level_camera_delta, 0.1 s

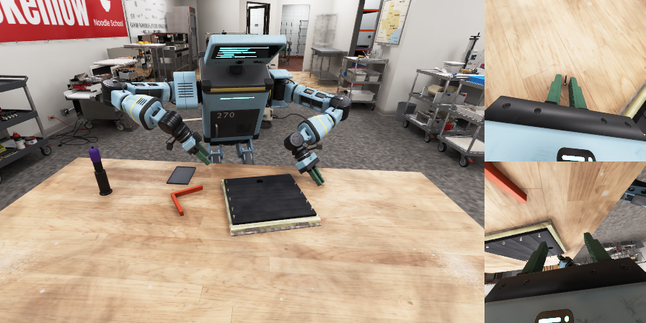R -147 480 934, 61 79 12, -19 0 98, 70. L 345 579 908, 55 71 -45, -63 0 -77, 15. Base. Camera 594, 0 47 88, 100 -1 0

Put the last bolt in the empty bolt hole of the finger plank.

R500500500500500500500 L500500500500500500500 B500500500
